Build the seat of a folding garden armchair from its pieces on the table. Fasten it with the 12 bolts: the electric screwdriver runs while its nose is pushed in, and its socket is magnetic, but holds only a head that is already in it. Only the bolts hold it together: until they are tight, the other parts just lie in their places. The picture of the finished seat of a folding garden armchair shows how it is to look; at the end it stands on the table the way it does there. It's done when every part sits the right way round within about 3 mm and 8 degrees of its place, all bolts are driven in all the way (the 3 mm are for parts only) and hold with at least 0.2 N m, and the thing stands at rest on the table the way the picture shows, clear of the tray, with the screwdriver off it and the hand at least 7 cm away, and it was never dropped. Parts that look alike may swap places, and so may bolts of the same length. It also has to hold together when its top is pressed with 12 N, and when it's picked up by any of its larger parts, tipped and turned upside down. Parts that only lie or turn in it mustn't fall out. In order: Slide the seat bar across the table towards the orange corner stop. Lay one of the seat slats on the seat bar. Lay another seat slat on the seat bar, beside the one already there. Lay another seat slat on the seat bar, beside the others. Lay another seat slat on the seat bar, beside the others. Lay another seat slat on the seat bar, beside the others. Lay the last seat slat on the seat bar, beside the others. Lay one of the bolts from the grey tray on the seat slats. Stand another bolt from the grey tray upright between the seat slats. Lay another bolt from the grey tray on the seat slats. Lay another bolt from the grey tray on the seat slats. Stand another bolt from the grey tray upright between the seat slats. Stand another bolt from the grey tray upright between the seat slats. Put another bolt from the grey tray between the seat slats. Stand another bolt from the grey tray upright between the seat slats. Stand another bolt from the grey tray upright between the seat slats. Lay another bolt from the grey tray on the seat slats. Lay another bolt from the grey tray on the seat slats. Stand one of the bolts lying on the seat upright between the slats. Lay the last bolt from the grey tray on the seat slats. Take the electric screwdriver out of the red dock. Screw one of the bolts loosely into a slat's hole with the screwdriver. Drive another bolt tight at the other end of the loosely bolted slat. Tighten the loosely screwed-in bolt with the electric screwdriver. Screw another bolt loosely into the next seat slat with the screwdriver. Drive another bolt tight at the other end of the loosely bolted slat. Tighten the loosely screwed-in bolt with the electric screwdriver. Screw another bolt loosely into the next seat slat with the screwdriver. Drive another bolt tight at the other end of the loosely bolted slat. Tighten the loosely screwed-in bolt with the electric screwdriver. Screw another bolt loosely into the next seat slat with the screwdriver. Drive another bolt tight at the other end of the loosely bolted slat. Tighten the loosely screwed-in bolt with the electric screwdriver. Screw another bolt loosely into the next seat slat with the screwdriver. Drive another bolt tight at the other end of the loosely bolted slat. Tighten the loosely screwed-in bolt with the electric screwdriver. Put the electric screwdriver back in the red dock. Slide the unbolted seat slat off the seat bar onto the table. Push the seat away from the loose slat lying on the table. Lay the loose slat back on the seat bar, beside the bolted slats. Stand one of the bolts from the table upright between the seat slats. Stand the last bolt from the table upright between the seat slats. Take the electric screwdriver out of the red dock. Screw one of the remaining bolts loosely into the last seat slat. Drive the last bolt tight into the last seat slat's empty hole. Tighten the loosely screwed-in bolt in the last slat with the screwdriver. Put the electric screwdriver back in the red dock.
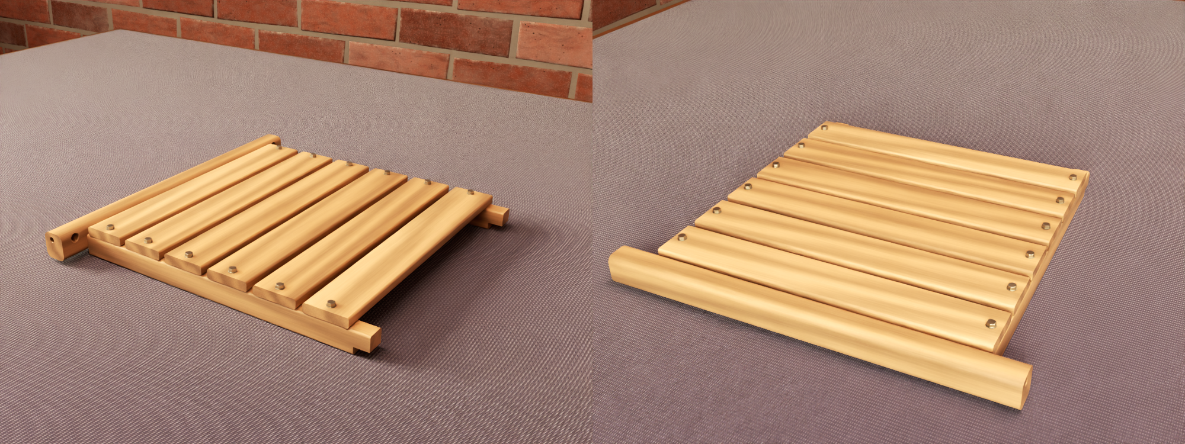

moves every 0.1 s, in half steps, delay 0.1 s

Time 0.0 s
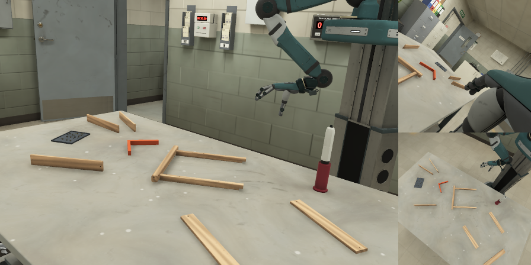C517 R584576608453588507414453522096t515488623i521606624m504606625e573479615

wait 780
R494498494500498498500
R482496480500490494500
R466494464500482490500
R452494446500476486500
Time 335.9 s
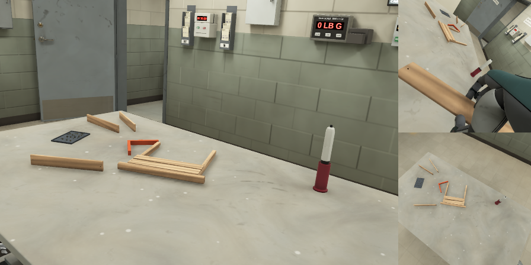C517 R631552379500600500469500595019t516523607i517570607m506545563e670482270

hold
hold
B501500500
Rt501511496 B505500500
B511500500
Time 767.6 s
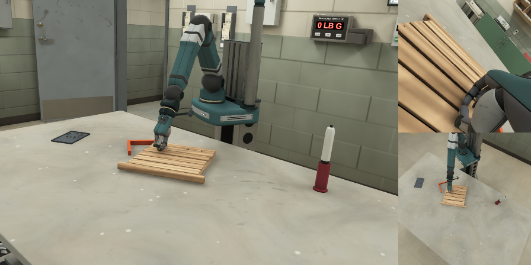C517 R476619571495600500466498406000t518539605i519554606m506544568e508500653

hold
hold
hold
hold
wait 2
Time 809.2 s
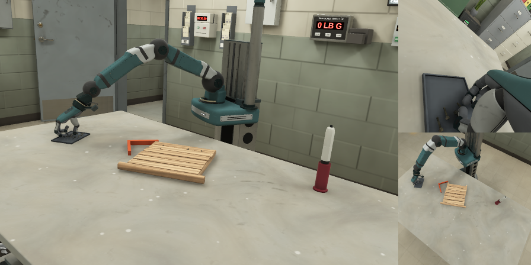C517 R369625612498600501413499451000t518536606i519558608m506543574e461529665

hold
R502502500
hold
hold
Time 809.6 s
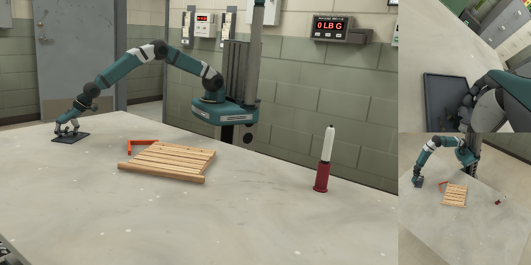C517 R370625612498600501413499451000t518536606i519558607m506543574e461529665

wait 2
Ri499500501
R500504500
hold
R500506500
hold
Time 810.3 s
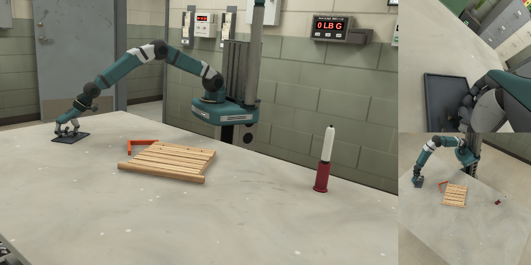C517 R370625611498600501413499451000t518536606i518557607m507543574e461529665

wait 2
Rt499503501i500496501
Rt500504501
Rt500504500i501495500
Rt500504500i500496500
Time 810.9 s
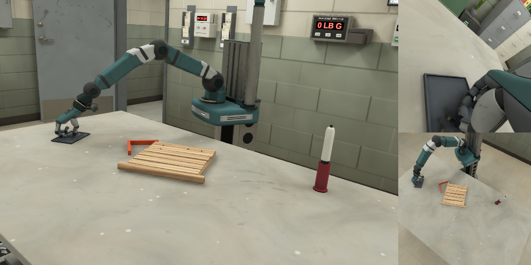C517 R370625611498600501413499451000t518540607i519554608m507543574e461529665

Rt500500499i500499500
Rt500502498i500498499m500500499
Ri501497498m500500497
Rt501503498
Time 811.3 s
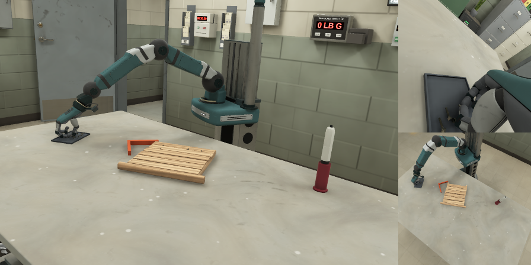C517 R370625611498600501413499451000t518540606i519553607m507543573e461529665

Rm500500497
Rt500502499m500500497
Rm500500497
Rm500500497
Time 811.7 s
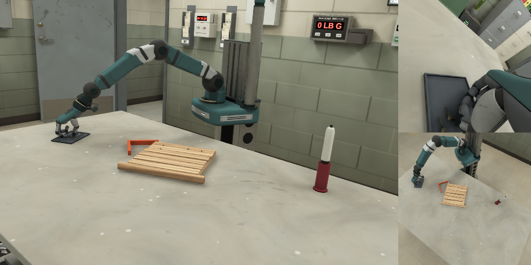C517 R370625611498600501413499451000t518540605i520553607m507543569e461529665

hold
hold
Rm500501499
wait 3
R500502502
R500496500
R500490500
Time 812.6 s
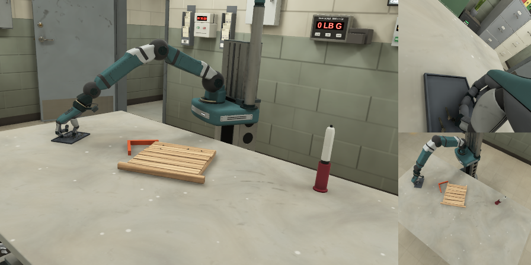C517 R370625611498600501413499451000t518540605i520553607m507544566e461529665

R500486498
R500484498
R500482498
R500486500
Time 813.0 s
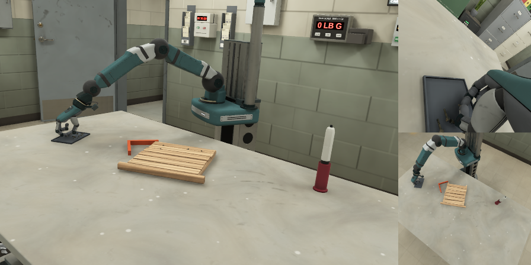C517 R370623611499600501413499450000t518540605i520553607m507544566e462528665

hold
hold
Rt501502500i500497498
hold
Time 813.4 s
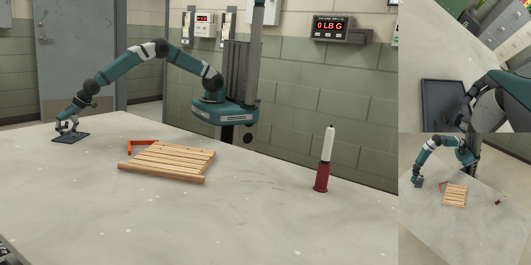C517 R370621611498600501413499450000t518540605i520553607m507544566e462527665

hold
hold
Ri501496498m500500499
Rt500503498i501495497m500500498
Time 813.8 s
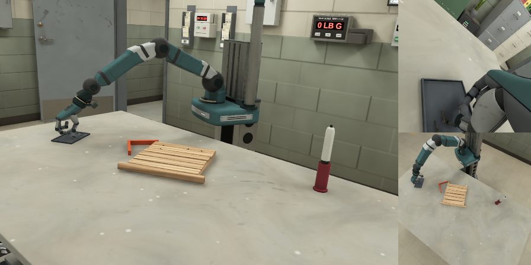C517 R370621611498600501413499450000t518540606i519553608m507544566e462527665

hold
Rm500500498
hold
hold
Rm500501499
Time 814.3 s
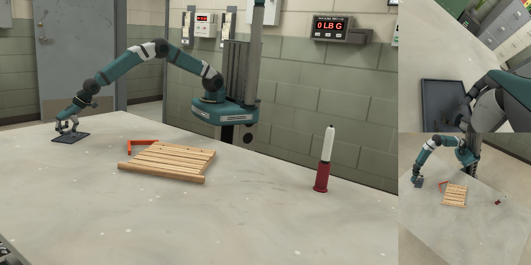C517 R370621611498600501413499450000t518540606i519553608m507544564e462527665

Rt500504499
hold
hold
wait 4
R502486498t500502499i501496497
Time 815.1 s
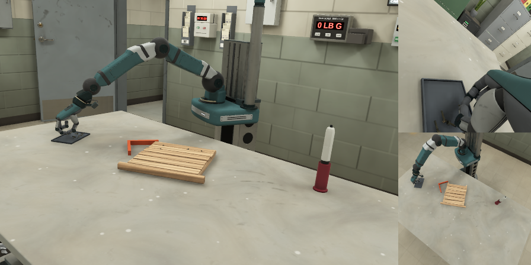C517 R370621611498600501413499450000t518540606i519553608m507545563e462527665

R502464496m500499501
R520452488500496502500t500501500i501497498m500499502
R548454476500492502500m500499503
R572468466502488500500i500498498
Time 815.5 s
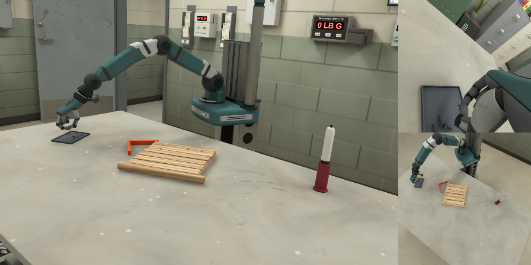C517 R373615609498600501414498449000t518540606i519553608m507544564e464524666

R586486460502484500500m500500503
R592498458502484500500i500498499
R596498454502484500500t500501500m500500502
R594498454502482500500m500500502
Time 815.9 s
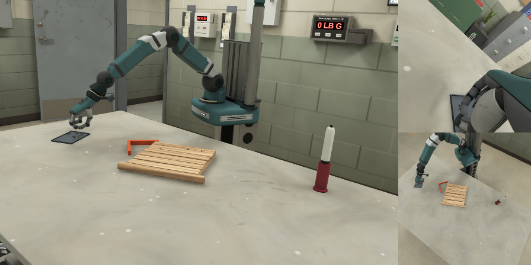C517 R390612602497600501420498440000t518540606i519553608m507544567e473514664

R592498456502482500500
R592496460502482500500
R594494462502482500500
R598494464502482498500m500500501
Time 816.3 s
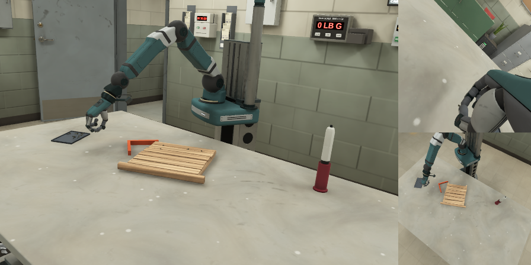C517 R409611593496600502429498430000t518540606i519553608m507544569e482508662

R600496464502482498500
R602498466502482500500t500500499
R604498470502480500500
R604496474502480500500
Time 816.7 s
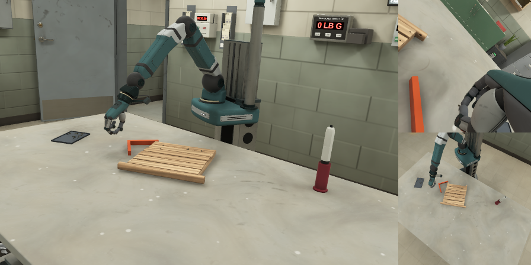C517 R429610587495600503439499421000t518540606i519553608m507544570e491502661

R604496478500480500500t500501500i500499499
R606500482500480500500
R606504486502480500500
R606504490502480500500
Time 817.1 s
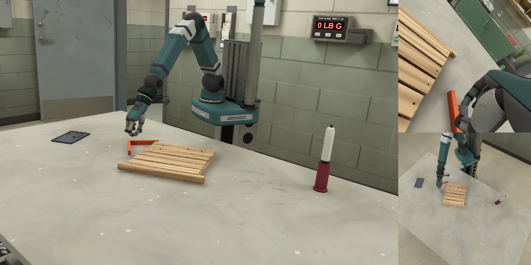C517 R453610583494600503452499412000t518540606i519553608m507544570e502497662

R602504492502480500500
R600504494502478500500
R600506496502478500500
R588512498500482500500
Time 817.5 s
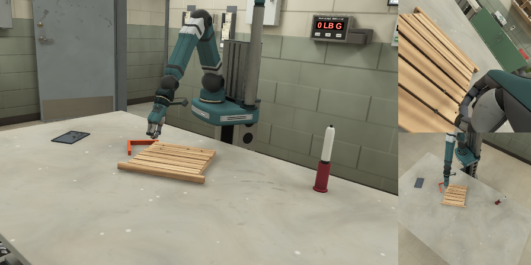C517 R470611582492600503465500406000t518540606i519553608m507544570e508494663

R566522498500486500500
R538526496
R518522498
R508516502
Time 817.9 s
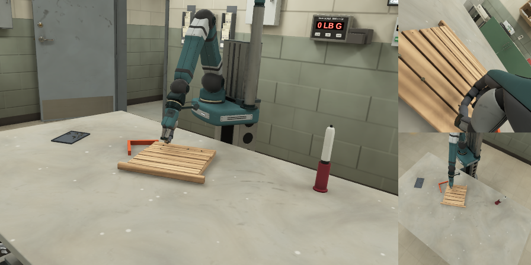C517 R482615582492600503472500404000t518540606i519553608m507544570e512494661

R504512500
R502508498
R500506500500500500500
R500504502
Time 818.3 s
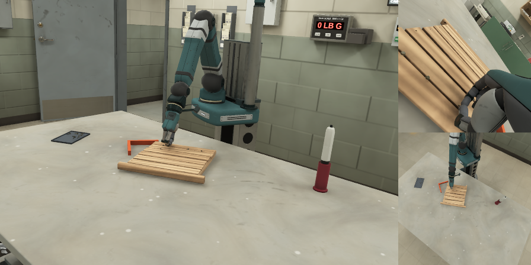C517 R482617582492600502472500404000t518540606i519553608m507544570e511495660

hold
hold
R500500500
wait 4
Ri500499500
Rt500499500i500501500
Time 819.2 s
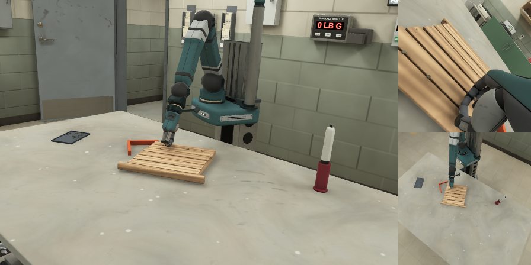C517 R482618582492600503472500404000t518540606i519553608m507544570e511495659

Rt500496500i500504500
Rt500494500i499507500
Ri499507500m500500502
hold
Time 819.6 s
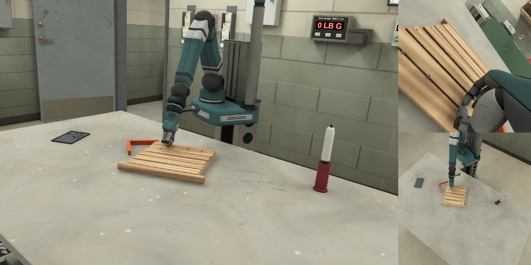C517 R482618582492600503472500404001t518535606i518559608m507544570e511495659

Rm499500502
Rt500499500m499500502
hold
R500496500m500500502
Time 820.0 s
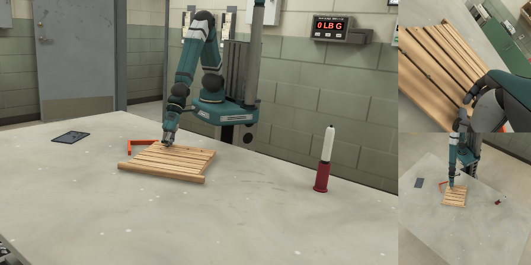C517 R482618582492600503472500404004t518534606i518561608m506544572e511495659

R496478500
R486462502500504500500
R452464504498514498500m500500501
R420480508498522496500
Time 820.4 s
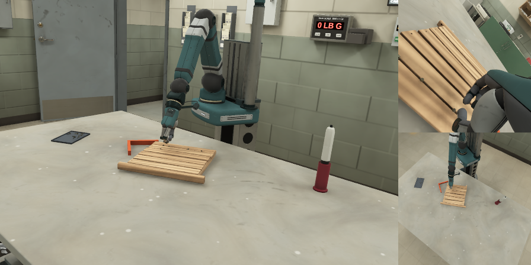C517 R478612583493600502469500405004t518533606i518561608m506544574e511493663

R398492508498526496500
R390496511498528496500
R388494513498528496500
R388494515498526496500
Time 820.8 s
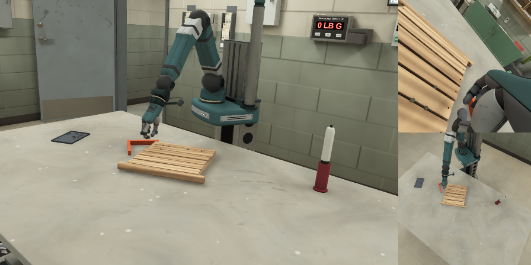C517 R460611584496600502453500412004t518533606i518561608m506544574e506495663

R390494519498526498500
R390496521496526498500
R392498524496526498500
R394498528498524498500
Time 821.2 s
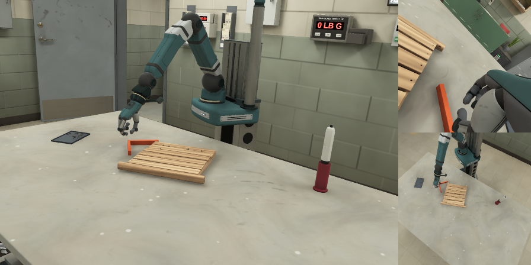C517 R438610587499600501437500422004t518533606i518561608m506544574e497498662

R396500536498524498500
R398502542496524498500
R402504544496524498500
R406506544496524498500
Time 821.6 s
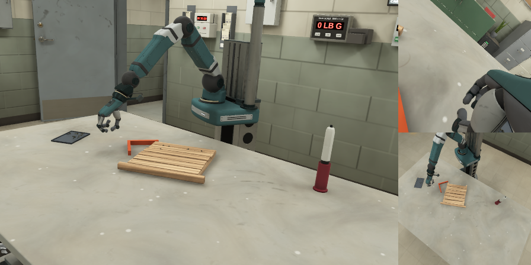C517 R418610594502600499424500434004t518533606i518561608m506544574e488503663

R404508548496522498500
R402508550496522498500
R404510554496522498500
R406508554496522500500
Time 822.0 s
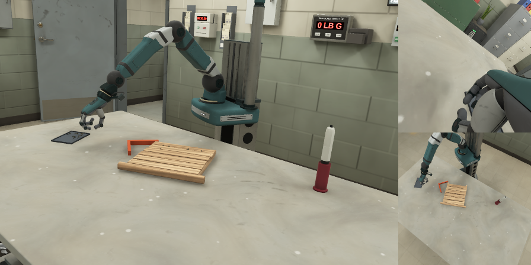C517 R398612603503600496415501448004t518533606i518561608m506544574e479508665

R412506552496520500500
R420504546498518500500
R438504536498514500500
R456504524498508500500
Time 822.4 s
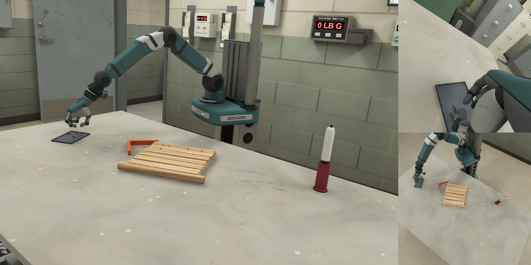C517 R381613612504600493408501460004t518533606i518561608m506544574e471514668

R478502514500504500500
hold
hold
hold
hold
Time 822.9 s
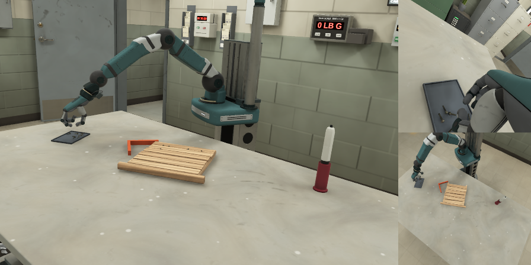C517 R377613614504600493407501463004t518533606i518561608m506544574e468517669

hold
Rt500496506i499505507
Rt500484515i497520516
Rt501467518i497535516
Rt499464512i499537508
Rt499472503i501522501
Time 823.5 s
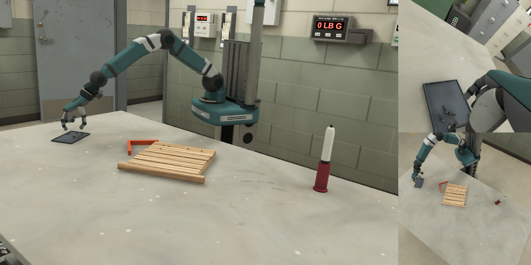C517 R377613614504600493407501463051t518504625i515595626m506544574e468517669

Rt497485498i501511498
Rt498493498
Rt498496499
hold
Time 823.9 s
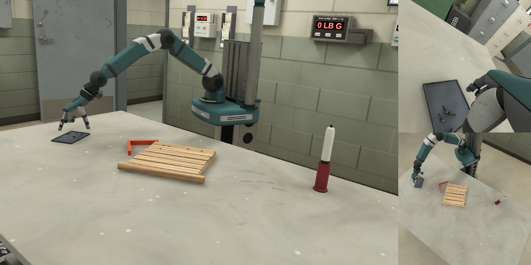C517 R377613614504600493407501463071t516489623i516605624m506544574e468517669

Rt499509501i499492502
R500504500t500507502i500493502
R500506498t500514503i500487503m500500498
R498508500t501526503i501474503m500500497
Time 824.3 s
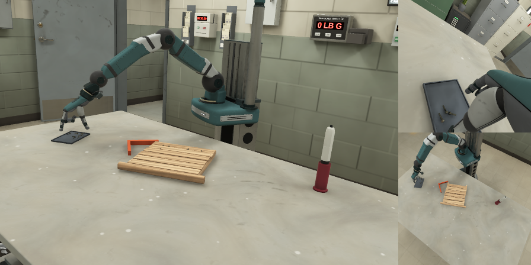C517 R377614614504600493407501463062t515494625i515599626m506544574e468517669

R498508500t501527502i501473502m500500497
R498508500t502536497i502465497m500500497
R500508498t501521496i501480497m500500497
R500508498t503537484i504466484m500500497
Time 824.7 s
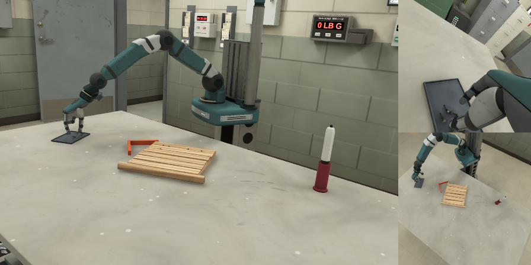C517 R377615614504600493407501463010t516529626i517564627m506544571e467518668

R500506500t503535484i505467483m500500497
Rt503530485i505472484m500500497
Rt504530483i506471483m500500497
Rt504530483i506472483m500500497
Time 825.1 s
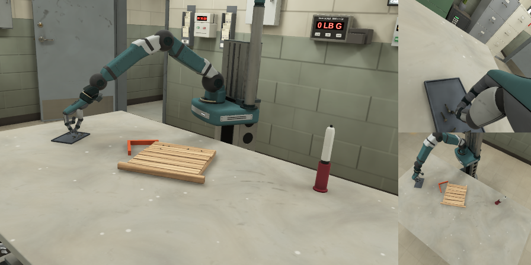C517 R377617614504600493407501463000t516543622i517551623m506544567e467519668

Rt499493503i499507503m500499500
Rt499492503m500500506
Rm500500506
hold
Rm500500502
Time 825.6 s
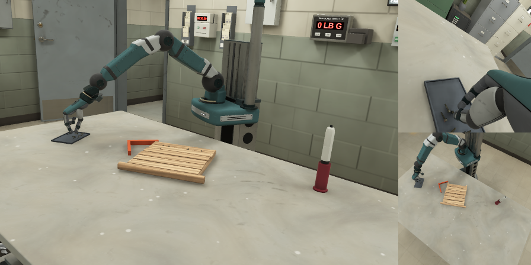C517 R377616614504600493407501463000t515537624i516557626m506544570e467519668

Rm500500502
Rm500500502
Rm500500502
Rm500500502
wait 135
R502506488500498500500
R506514472500496500500
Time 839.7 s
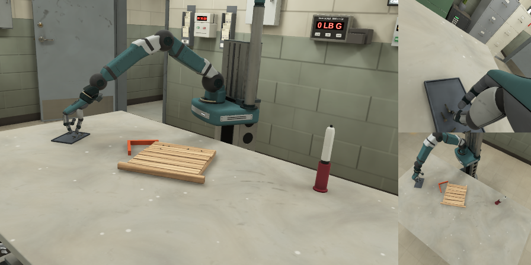C517 R377616614504600493407501463000t515536625i516558626m506544574e467519668

R506520472
R504522486
R502514496
hold
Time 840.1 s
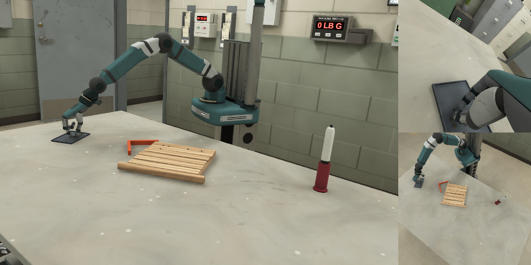C517 R378620610504600493408501461000t515536625i516558626m506544574e466522666

R502502498500500500500
Rt500504500i500496500
R500502500t500506500i500494500
Ri500494500
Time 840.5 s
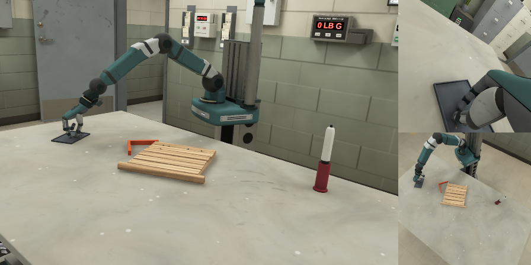C517 R378621609504600492408501461000t515536625i516558626m506544574e466522665

Ri501495499
Rt501507498i502491497m500500498
Rt501508497i502492497m500500497
Rt501509497i501493497m500500497
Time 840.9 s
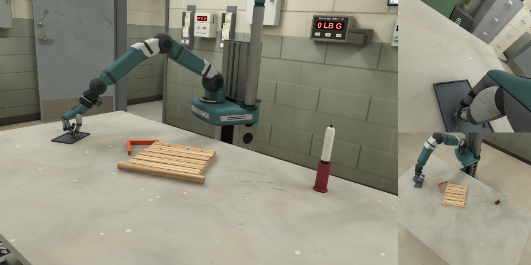C517 R378621609504600492408501461000t515541625i517549625m506544573e466522665

R494502496t501510498m500500497
R486502490m500500497
R480502486i501495498m500500497
R478502486t502512497m500500497
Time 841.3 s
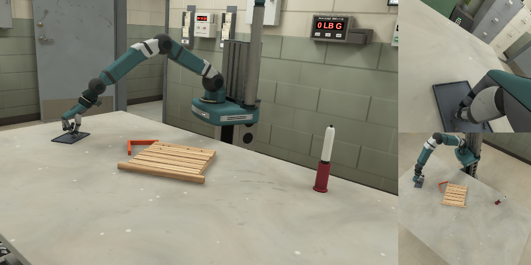C517 R377621609504600492408501461000t514540626i517547624m506544570e465523665

R478502486m500500497
R478502486m500500497
R480500486
R480500486m500501498
